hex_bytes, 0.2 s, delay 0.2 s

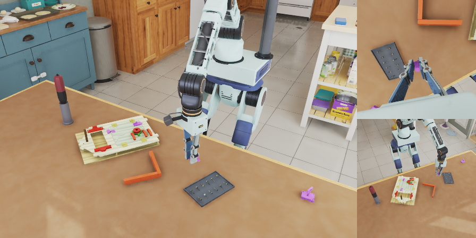R 45 701 850, 1 100 0, -56 0 83, 17. Base. Camera 773, 0 54 84, 100 0 0

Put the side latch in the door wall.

8C89307D78068029C7E8C800800800
